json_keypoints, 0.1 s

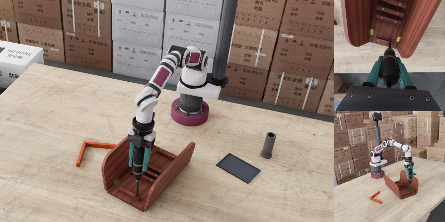R 572 -68 181, 12 -3 -99, 14 99 -2, 37. Camera 1606 227 1195, -79 -16 -59, -25 97 7
{"arm": {"points": [557.3, -63.7, 300.3, 568.4, -96.1, 181.8, 576.1, -39.6, 180.8]}}

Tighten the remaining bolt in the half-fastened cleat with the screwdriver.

{"arm": {"points": [554.3, -65.5, 298.3, 565.9, -91.8, 179.4, 572.4, -44.6, 179.2]}}
